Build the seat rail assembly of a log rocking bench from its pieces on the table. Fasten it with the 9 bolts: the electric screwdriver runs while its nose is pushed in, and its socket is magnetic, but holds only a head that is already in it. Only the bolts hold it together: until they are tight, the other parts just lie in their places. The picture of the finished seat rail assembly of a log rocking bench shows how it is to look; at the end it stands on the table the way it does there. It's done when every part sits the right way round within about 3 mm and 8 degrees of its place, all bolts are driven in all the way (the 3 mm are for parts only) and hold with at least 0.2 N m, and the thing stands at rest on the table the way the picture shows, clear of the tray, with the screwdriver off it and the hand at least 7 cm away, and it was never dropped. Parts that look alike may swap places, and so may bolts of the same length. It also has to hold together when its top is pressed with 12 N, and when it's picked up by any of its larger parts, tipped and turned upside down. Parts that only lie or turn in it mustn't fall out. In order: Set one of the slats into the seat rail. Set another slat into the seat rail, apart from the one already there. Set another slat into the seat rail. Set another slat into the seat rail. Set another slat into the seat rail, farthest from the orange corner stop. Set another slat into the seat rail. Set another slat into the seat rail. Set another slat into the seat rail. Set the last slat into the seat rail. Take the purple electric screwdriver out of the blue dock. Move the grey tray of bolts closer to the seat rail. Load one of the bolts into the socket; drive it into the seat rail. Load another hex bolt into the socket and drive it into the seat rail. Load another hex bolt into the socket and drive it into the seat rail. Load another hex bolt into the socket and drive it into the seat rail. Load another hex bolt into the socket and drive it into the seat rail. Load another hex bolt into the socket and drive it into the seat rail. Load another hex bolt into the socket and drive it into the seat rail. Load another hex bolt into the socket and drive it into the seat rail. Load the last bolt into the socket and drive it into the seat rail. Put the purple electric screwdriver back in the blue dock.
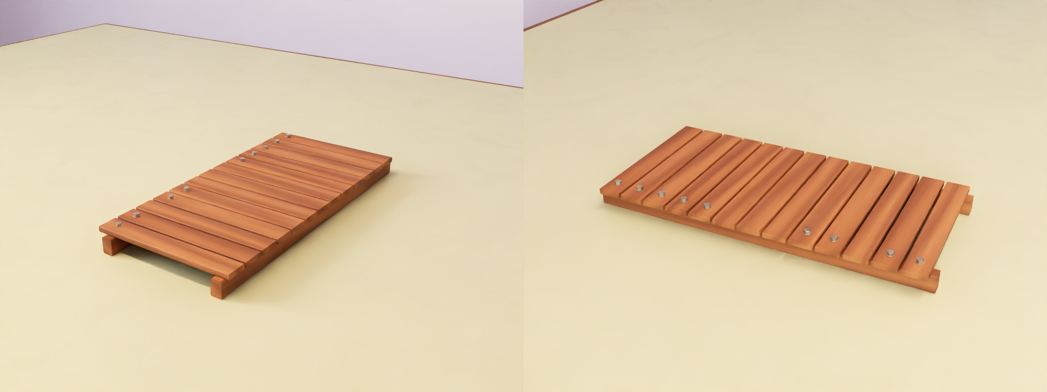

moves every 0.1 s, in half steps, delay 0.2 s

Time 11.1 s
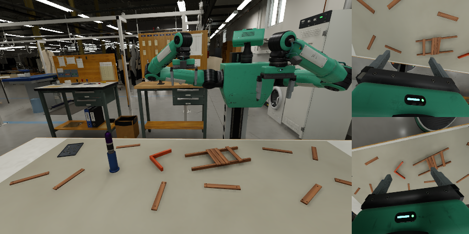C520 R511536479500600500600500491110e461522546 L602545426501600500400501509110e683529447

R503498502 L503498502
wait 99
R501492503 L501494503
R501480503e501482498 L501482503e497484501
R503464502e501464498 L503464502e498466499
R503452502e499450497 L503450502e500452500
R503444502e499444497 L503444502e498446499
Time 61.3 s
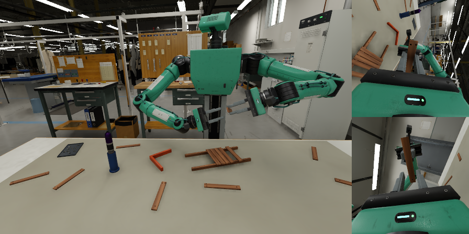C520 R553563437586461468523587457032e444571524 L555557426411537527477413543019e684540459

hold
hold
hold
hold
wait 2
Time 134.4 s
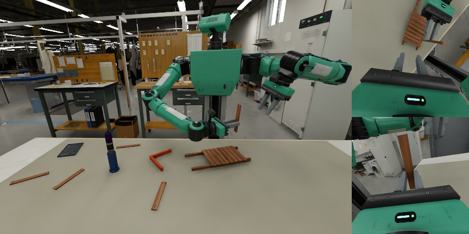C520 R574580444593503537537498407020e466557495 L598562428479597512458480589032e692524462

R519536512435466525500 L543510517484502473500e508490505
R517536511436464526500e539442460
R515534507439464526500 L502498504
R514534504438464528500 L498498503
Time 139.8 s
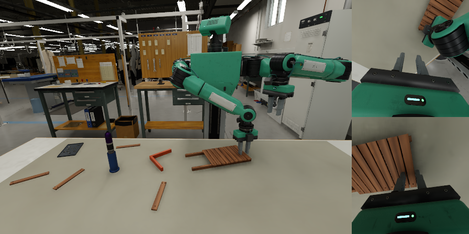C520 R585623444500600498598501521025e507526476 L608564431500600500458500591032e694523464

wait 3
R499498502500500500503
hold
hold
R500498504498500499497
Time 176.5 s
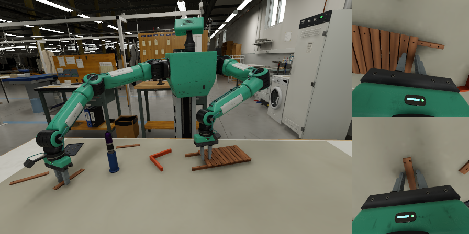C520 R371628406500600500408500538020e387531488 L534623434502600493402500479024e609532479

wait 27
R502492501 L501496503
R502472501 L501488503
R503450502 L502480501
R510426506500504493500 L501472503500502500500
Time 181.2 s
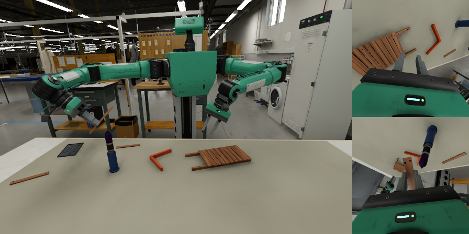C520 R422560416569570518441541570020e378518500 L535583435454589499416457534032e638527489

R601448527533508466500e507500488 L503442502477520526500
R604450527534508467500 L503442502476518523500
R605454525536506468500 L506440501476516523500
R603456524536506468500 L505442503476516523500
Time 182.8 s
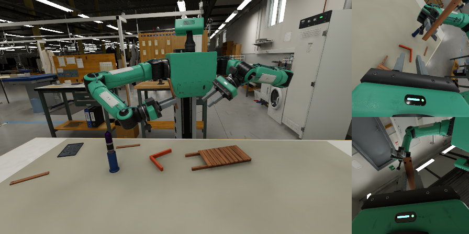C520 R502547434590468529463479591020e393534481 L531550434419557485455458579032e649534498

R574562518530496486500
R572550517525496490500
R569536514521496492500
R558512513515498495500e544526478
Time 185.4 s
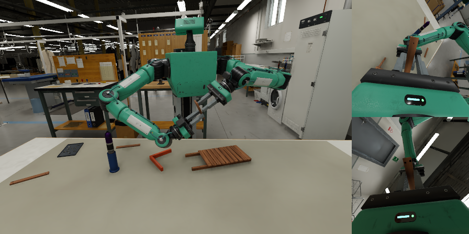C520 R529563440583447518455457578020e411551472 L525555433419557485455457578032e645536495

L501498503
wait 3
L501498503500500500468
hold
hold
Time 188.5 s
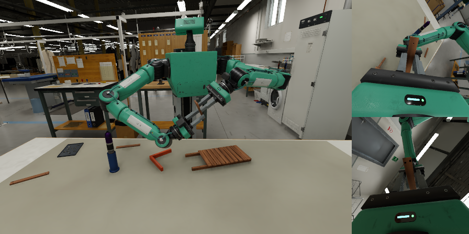C520 R529563440583447519455458579033e411551472 L525555433419557485455457578019e644536495

R451526495491500504500 L513500506504498498500
R439530500472502506500 L511514505508496495500
R431518513453504508500 L505528503511494493500e496492495
R428496536439502511514 L502536501514492490500
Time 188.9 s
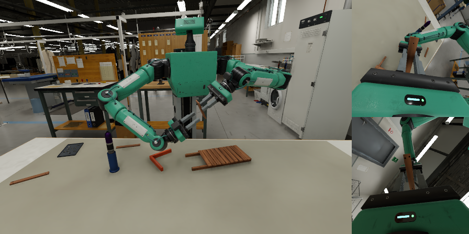C520 R519568439584451523456464582033e407551475 L527556434421559485453455576019e646536496

R431476554429500512500 L501538503516490486500
R441468560425498510500e443438535 L500542504519488484500
R447472559423496506500 L502546504522486480500
R446484556423492506500 L503548502523484479500
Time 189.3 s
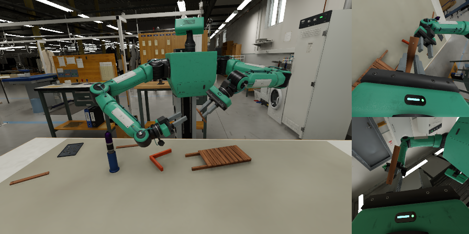C520 R505565448587473541459504591047e394540482 L527565434427568487443451566019e643533494

R441500550424488505500 L502546501522482480500
R437512545424484505500 L502546501520480479500
R434520542425482503500 L501544503519480477500e467478477
R436522538426478501500e472472537 L502542501519480477500
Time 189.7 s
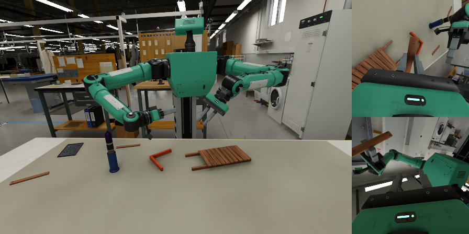C520 R492565458584503554452549572047e385531491 L527576433440579491428452550019e638530490

R437528534428474502500 L502540501516478477500
R438528532428472502500 L503538502514478478500
R439534530432468503500 L505542503514478478500
R437530529432464503500 L502538501512476477500
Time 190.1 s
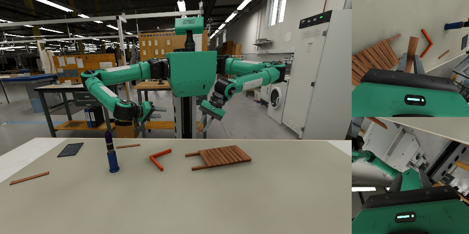C520 R478571465574534558442576529047e378526501 L527585433455589493414460532019e631525486

R435532528434462504500 L502540501512474477500
R434534527434460504500 L502540504509474478500
R436536526439456504500 L502540504508476476500
R436536526442452506500 L502542501508476476500
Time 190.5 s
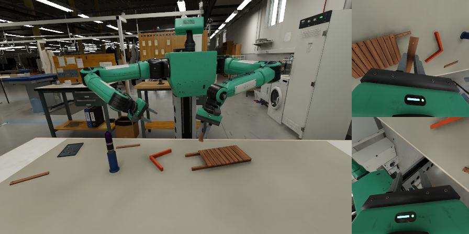C520 R464579470558563552441576473047e373522511 L527594433472596495405473512019e622523482

R436536524445452508500 L503542499505474477500
R434540523444448510500 L503544502504474479500
R433542524448446512500 L503542502502478482500
R432546526451444514500e486492560 L505540503501482484500e460506492
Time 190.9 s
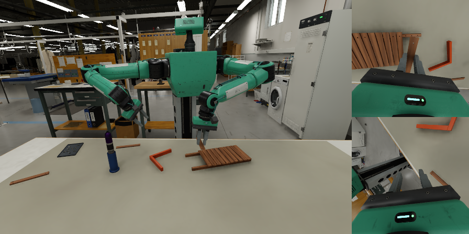C520 R450587475537585537456552427047e369519523 L527603433489599495401489493019e612524479

R429548527454444516500 L503534502500484486500
R426550525455442519500 L503530502499486490500
R426554525460444522500 L503526502500492493500
R436558524467450522500 L503524502
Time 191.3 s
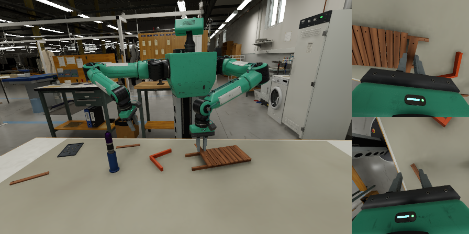C520 R434598480515598516489518402047e367516537 L528611433500600495402499481019e606525477

R454556516476462516500e498492527 L501522503
R476550509486476510500 L502520501
R492534502494490506500 L502512501
hold
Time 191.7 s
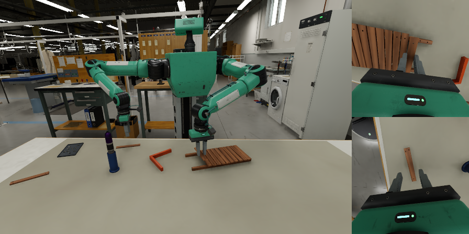C520 R424610483501600500517500401047e366513543 L528616433502600495402501480019e604528477

hold
R502496504498500499500
hold
hold
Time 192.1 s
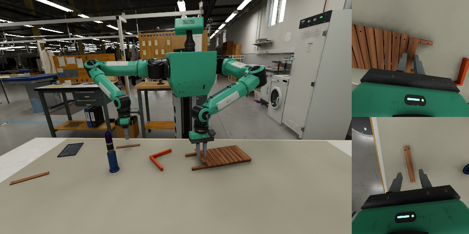C520 R424612483501600500518500402047e366514543 L528617433502600495402501480019e604529477

hold
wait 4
L501498503500500500506
L501502503
L502510501499498502500
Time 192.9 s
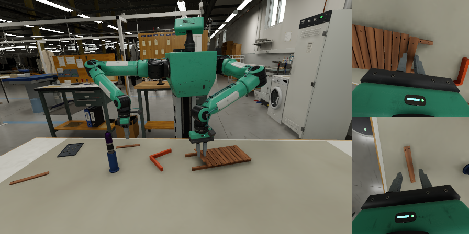C520 R424612483501600499518499402047e366514543 L528617433502600495402501480019e604529477

L503514502
L503514502
L503512502
L502510501
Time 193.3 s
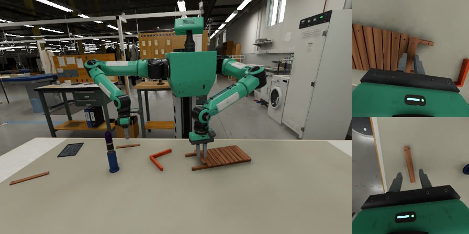C520 R424612483501600499518499402047e366514543 L528620433501600495402500479020e604531478

L502506501
L502504501
L502504501
L501504503
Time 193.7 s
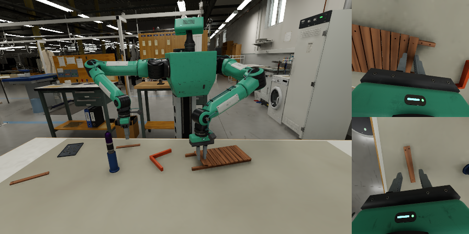C520 R424612483501600499518499402047e366514543 L528622433501600495402500479020e604532478

hold
L501500503
hold
hold
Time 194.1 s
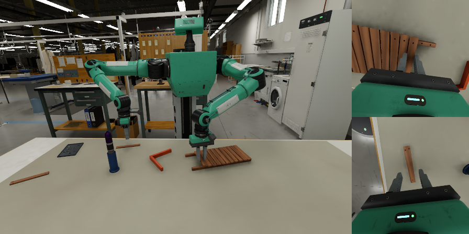C520 R424612483501600499518499402047e366514543 L528623433501600495402500479020e603532478

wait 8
L502498501500500500515
L502498501500500500504
hold
L501498503500500500497
hold
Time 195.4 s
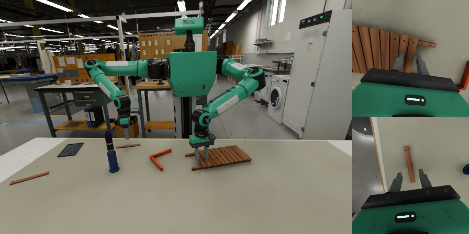C520 R424612483501600499518499402047e366514543 L528623433501600495402500479024e603532478

L501498503500500500496
hold
hold
hold
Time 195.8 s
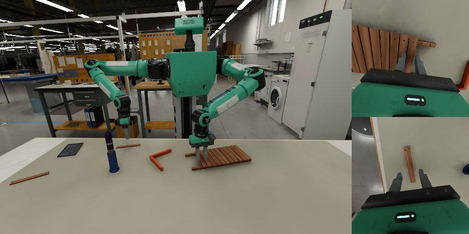C520 R424612483501600499518499402047e366514543 L528623433501600496402500479024e603532478

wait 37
R502498501500500500486
R506508501
R512522503
R517536506501500503500
R522544507
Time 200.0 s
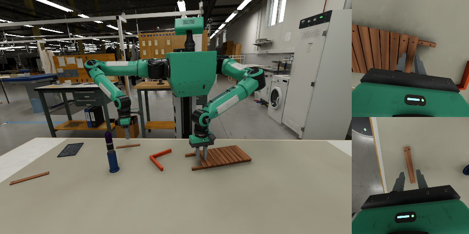C520 R425613483501600500518499402033e366514542 L528623433501600496402500479024e603532478

R519548507
R511544505500502500500
R505534503
R503524502
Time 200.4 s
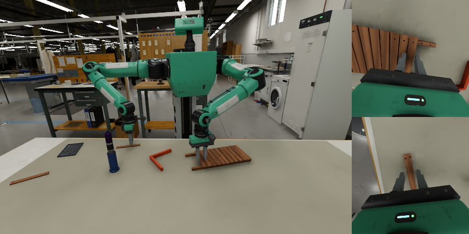C520 R429624484500600500517500402033e367518531 L528623433501600496402500479024e603532478

R501514503
hold
R502498501
hold
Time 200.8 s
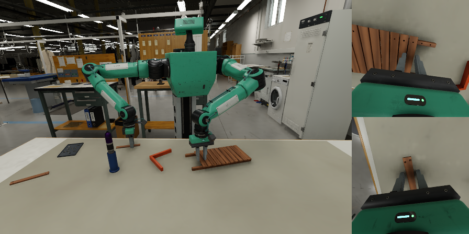C520 R429628484500600500517500401033e368519529 L528623433501600496402500479024e603532478

hold
hold
hold
R502498501500500500468
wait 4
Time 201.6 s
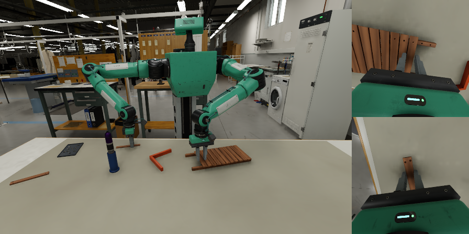C520 R429628484500600500517500401020e368519529 L528623433501600496402500479024e603532478

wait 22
R501486503 L502492501
R501464503 L502480501
R505444503504506498500 L501468503499502502500
R511430505511518493500 L501460506498504503500
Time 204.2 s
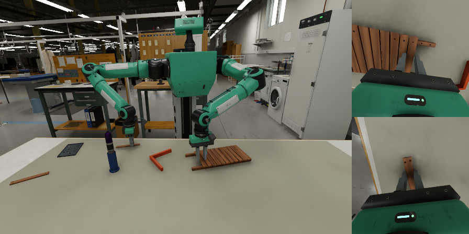C520 R429625484500600500517500401020e367518531 L528621433501600496402500479024e603532478

R529424499524534489500 L502454504500510507508e519474500
R553426491536546484500 L501448506501516510500
R573434482545554481500 L502442508500522514500
R581442480547556482500 L504436512498526518500
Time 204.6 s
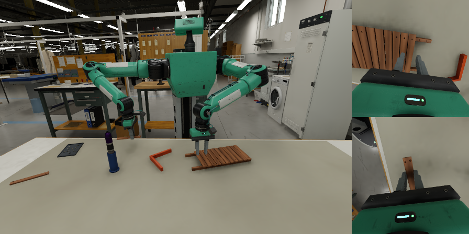C520 R434610483509598515495515401020e367518533 L528612433496600495401496486032e608526478

R583452481550554484500 L507436516497530520500
R581456484551552487500 L505434519495532520500e553482517
R578458485554550489500e523514429 L503434518492534524500
R576458484556550490500 L505432519490536524500e556492520
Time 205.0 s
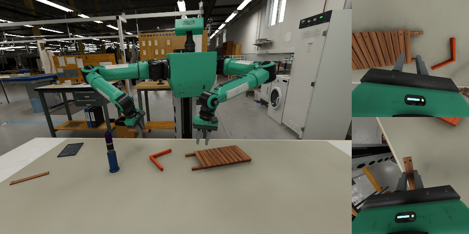C520 R451600479531586540463550422020e371521518 L529599436482598495402482507032e619522481

R572460483557546491500 L505436519488534523500
R569456479559544492500 L504430517485534524500
R569458479563542494500 L505436519484536525500
R569456479564540495500 L506436518481536526500
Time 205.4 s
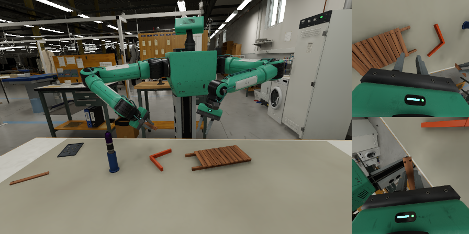C520 R466591475554562558447578466020e376525506 L529584439464593494412468534032e632521486

R568458478564536495500 L506436518478532524500e547504527
R568456478567532495500 L505432519476532523500
R568456478567530495500 L505432519475530522500
R567456476570528494500e528524459 L506432518472530523500
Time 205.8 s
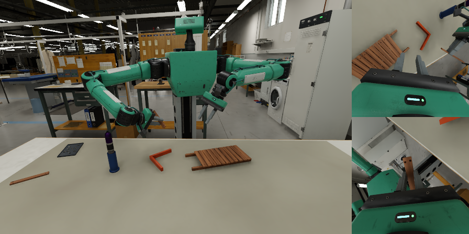C520 R481582470571530563447582520020e381530497 L530571443446584491430461560032e642522492

R568456474571524495500 L507432519472528523500e537512528
R567454471571520495500e532528463 L507432519471526520500
R570454471572518493500 L505428519470522519500
R571456469574516492500 L503436521472520515500
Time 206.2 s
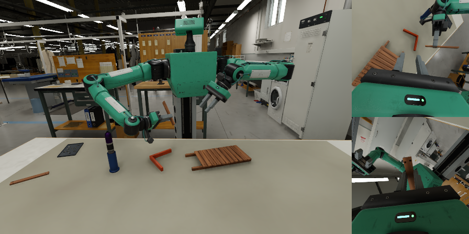C520 R495573464583496556457561567020e387534489 L531556446432572488450467580032e650523498

R575450467575512490500 L506434518474518515500
R578448466574508487500 L504440517477516514500e518502516
R578450469569506487500e542532467 L499450513481512512500
R576452472561506489500 L486464510486508508500
